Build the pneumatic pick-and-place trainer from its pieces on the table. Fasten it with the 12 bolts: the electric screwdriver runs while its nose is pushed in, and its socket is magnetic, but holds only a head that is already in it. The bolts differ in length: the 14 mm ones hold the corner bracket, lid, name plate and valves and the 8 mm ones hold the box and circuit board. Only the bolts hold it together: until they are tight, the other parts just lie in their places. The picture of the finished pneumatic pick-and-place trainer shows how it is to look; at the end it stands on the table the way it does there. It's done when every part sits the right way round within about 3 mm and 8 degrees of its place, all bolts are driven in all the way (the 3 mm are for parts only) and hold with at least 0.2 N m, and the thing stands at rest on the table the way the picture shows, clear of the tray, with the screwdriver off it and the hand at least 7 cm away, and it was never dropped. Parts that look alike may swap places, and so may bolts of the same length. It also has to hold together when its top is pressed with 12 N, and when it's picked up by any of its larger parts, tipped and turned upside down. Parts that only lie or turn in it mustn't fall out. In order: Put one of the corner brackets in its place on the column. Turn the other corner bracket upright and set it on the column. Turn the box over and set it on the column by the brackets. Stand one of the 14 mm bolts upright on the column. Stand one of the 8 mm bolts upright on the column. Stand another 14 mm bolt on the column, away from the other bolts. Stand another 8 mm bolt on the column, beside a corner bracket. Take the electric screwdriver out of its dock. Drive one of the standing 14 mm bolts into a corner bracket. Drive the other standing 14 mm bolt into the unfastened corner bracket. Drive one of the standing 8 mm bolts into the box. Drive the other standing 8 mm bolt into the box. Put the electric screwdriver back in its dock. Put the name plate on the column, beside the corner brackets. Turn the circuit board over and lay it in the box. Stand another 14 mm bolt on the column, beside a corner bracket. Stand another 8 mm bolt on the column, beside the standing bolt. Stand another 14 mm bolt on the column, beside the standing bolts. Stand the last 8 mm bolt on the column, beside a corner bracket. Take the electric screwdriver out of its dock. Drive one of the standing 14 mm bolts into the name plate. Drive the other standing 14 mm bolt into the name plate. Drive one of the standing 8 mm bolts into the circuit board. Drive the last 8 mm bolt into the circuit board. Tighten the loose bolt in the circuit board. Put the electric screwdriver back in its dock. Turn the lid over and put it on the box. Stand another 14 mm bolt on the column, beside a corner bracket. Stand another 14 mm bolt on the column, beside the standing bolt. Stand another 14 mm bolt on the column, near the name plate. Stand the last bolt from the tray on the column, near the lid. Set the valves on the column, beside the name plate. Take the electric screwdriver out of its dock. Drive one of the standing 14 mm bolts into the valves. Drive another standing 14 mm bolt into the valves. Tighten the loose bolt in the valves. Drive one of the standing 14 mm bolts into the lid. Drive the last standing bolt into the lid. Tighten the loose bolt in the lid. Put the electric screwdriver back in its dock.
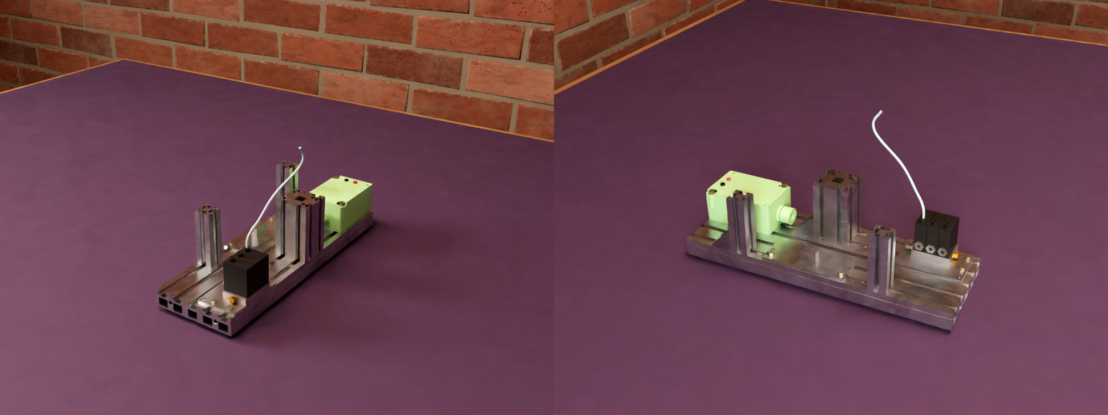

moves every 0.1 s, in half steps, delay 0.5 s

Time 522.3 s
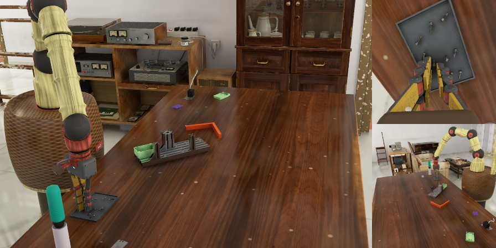C523 R411699558497600505575506434010e388549615

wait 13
R501498503500500500497
hold
hold
hold
hold
hold
R498496503500500500497
hold
hold
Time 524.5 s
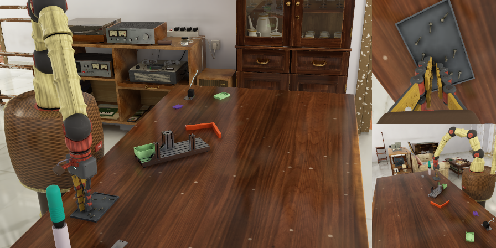C523 R411699558496600505575506434007e388549615

hold
hold
hold
hold
hold
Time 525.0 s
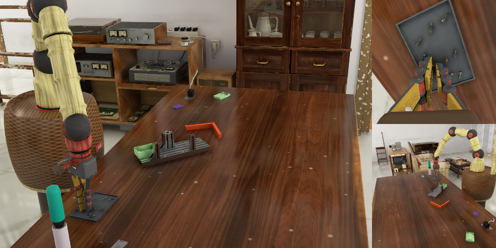C523 R411699558496600505575506434006e388549616

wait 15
R499492502
R499472502
R501454506501502498500
R513446516502516494500
R525454528504534491500
R533464534509552487500
R534474532515562484500
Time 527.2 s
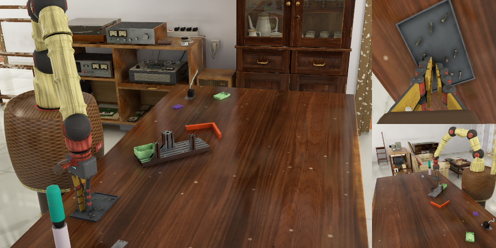C523 R411697558496600505575506434006e388548616

R533478529518568483500
R532478528520568484500
R531478533522568486500
R533478536526568486500
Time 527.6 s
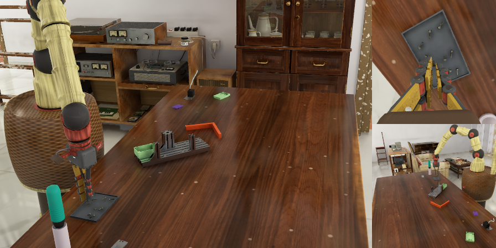C523 R415688563504600508560504420006e386541621

R535478535529566488500
R535480535531566489500
R535484535533564490500
R536484536537564491500
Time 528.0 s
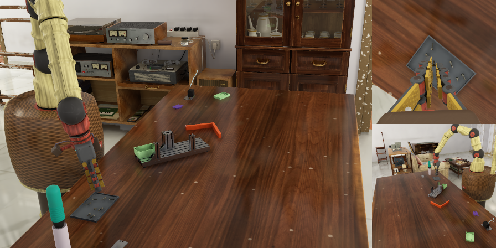C523 R422684568518597514523510403006e384539622

R535484535539562492500
R533484536542560494500
R533484536544558495500
R535486535547556495500
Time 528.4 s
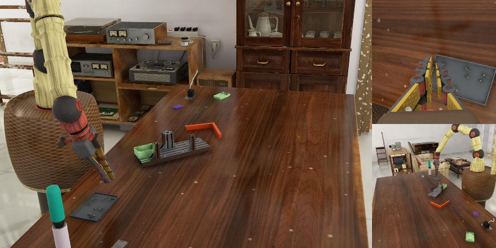C523 R430681574533592521478529407006e382538622

R535488535548556496500
R533488534552554498500
R532484531553550499500
R531484533555548500500
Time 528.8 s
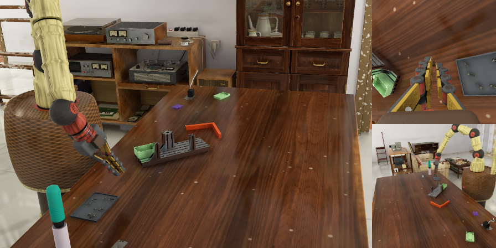C523 R437678580547584528445553435006e382539621

R530488534557546501500
R530488534557544501500
R532488535558542503500
R532488535561538502500
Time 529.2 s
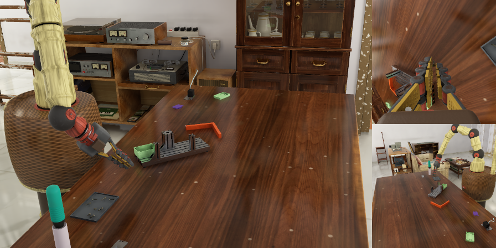C523 R445675587562571535428569488006e382541618

R531490537563536503500
R531494537564532504500
R530494539566530505500
R531494540565526507500
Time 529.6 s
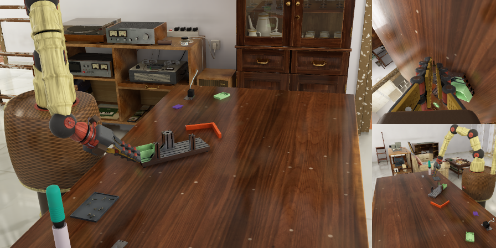C523 R452673593572557539431561538006e383544615

R533494544562524508500
R535496552554518505500
R536500565532510502500
R532504571
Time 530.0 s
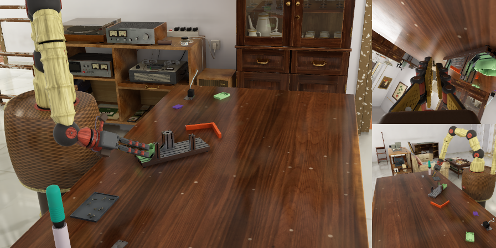C523 R458673598579543543441537572006e386550611

R517506554
R499508531
R494504508
hold
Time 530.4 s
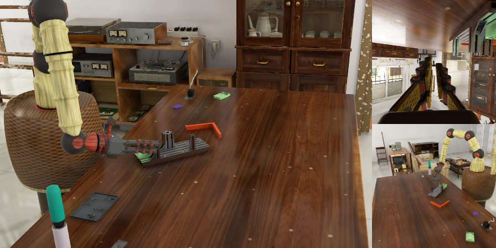C523 R465673608584529546452500588006e393555609

R498498503
hold
hold
hold
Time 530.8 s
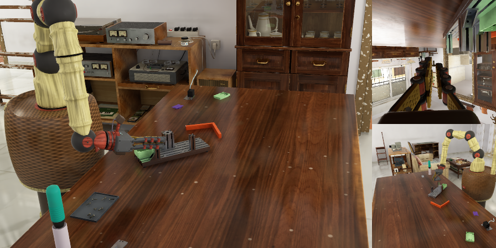C523 R468675617584528545453499588006e395556612

hold
hold
hold
hold
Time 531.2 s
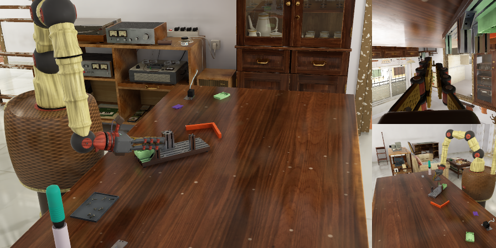C523 R468675617584528546453499588006e395556612

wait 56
R492496512
R484496528498500499500
R479496543
R477496552498502496500
R480502549
R485512538
R491512521500498500500
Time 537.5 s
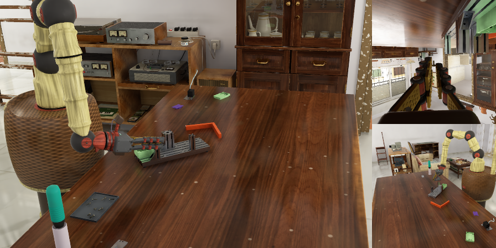C523 R466675620584528545453500588006e395555612

hold
hold
hold
hold
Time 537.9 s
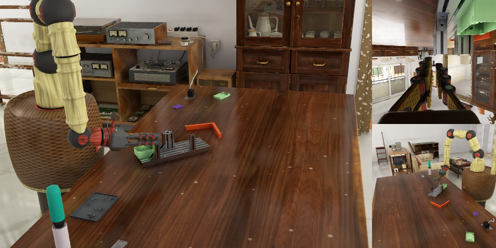C523 R462677629585527544454501589006e394555614

hold
hold
hold
hold
hold
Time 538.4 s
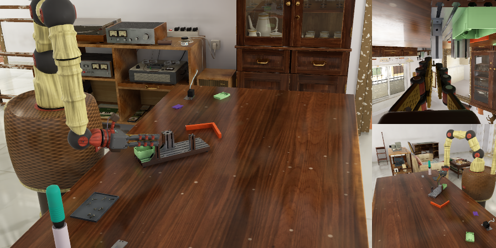C523 R462678629585528545453501588006e395556613

hold
hold
R496496502
hold
R497496501
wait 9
R498496503
hold
hold
hold
hold
hold
hold
hold
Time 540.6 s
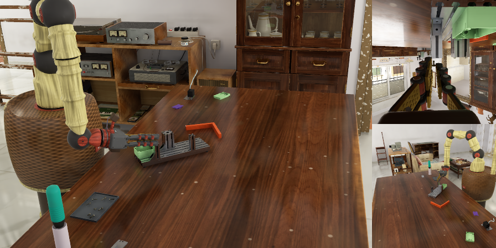C523 R462677629585527545453501588006e394556613

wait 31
R499500502
R500502500
R500502500
R498500499
R497502501
R499502502
R498502503
R499500502
R499500502
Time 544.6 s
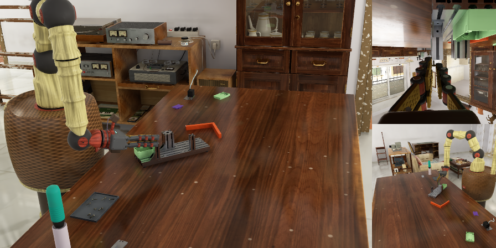C523 R462678628585527545453501588006e395557613

R499498502
R496500502
R496500502
R499496502
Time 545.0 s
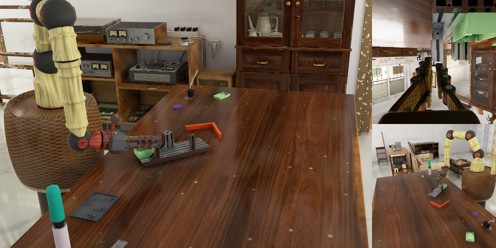C523 R462679628585527545453501588006e395558612

hold
R499496502
hold
hold
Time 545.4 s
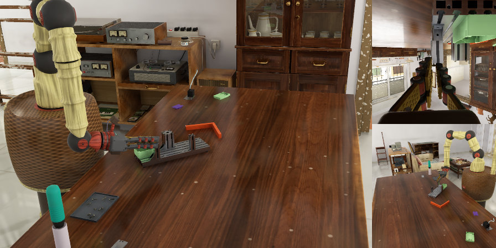C523 R461680628585527545453501588006e395558612

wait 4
R496496502
R495496504
hold
R498496503
hold
R497496505
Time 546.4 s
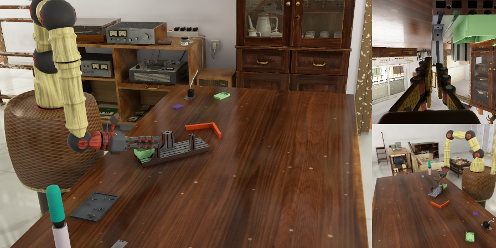C523 R462680628585527545453501588006e395558612

R495496504
hold
hold
hold
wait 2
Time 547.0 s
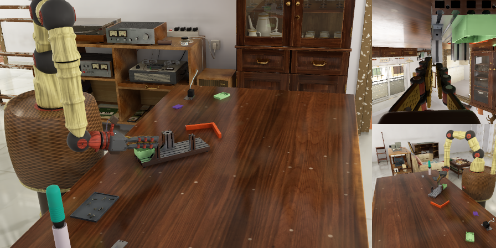C523 R461679628585527545453501588006e394558612

hold
hold
hold
hold
hold
R497498505499500502506
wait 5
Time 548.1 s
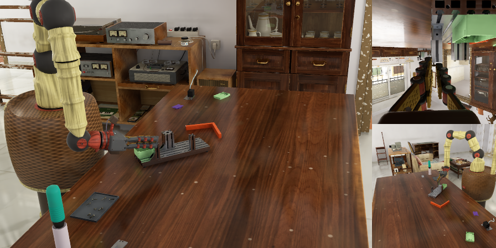C523 R461679628585528544454502589006e394557612

hold
hold
hold
hold
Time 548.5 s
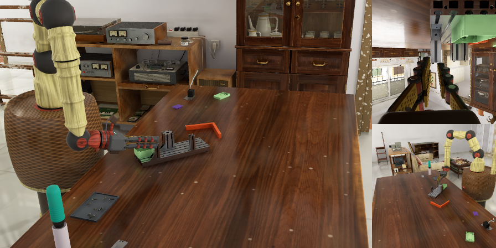C523 R461679629585528544453501588012e394557613

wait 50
R497494501
R496484495
R493472486500498500506
R484460463493494503500
R475454440487488506512
R464450424479482510500
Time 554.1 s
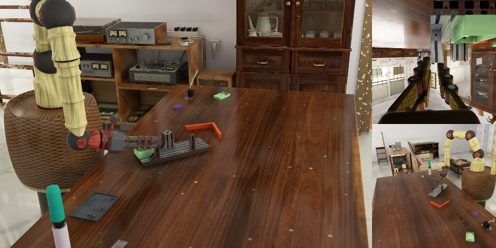C523 R461679629585528545453501588012e394557613

R459452417472476513517
R459454410468472515500
R461456407468472515506
R462460405468472515500
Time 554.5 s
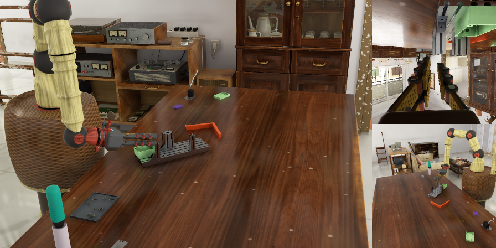C523 R458673621583532547450504586014e389550614

R461462407468472515506
R461462407468472515500
R461460407468474515507
R460460404468474515500
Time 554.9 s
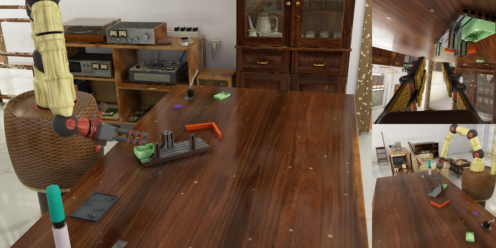C523 R450663603570549552435515574038e383539616

R460462401467472517507
R458466400467472517500
R459466403468472515500
R458466405467472514500
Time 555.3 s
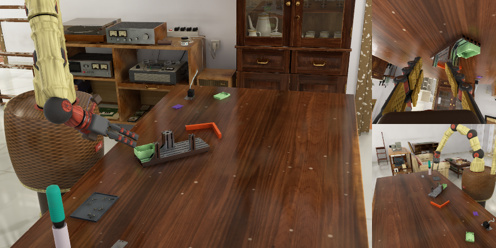C523 R442656584554566551420522556050e381534617

R455464408467472514500
R457466409467474517500
R458468408467474517504
R459472406468474515500
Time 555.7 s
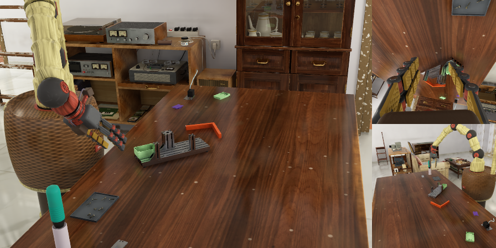C523 R433648561535583542408523531057e381533616

R459472403467472514500
R458478400466472516500
R459480399466472516500
R457484402471476515500
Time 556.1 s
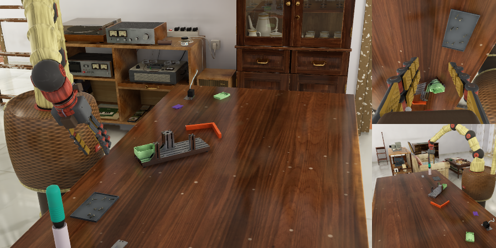C523 R426643544521593530402518512057e381533614

R455484401472478513500
R455492408482486509500
R462500420491494503497
R474514449
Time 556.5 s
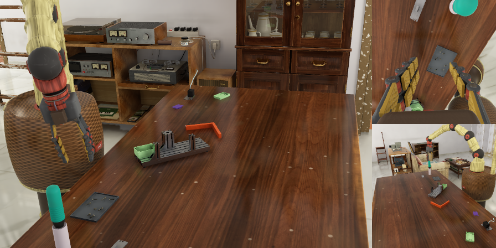C523 R418639524508599511401509489061e382535611

R489524481
R499518502497500501507
hold
hold
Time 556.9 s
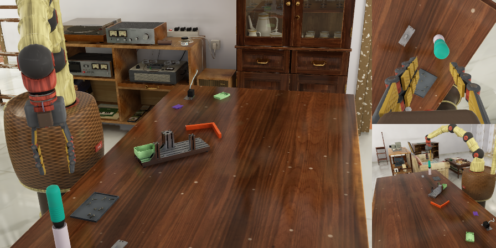C523 R410637505501600499402501479061e381542603

hold
hold
hold
hold
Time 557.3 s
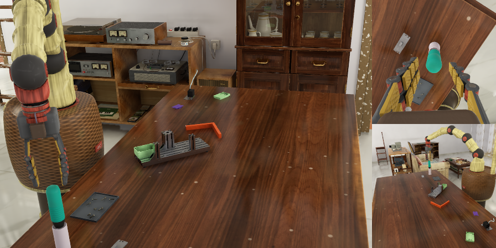C523 R409641502501600498402501479058e380545601

hold
R498496503
hold
hold
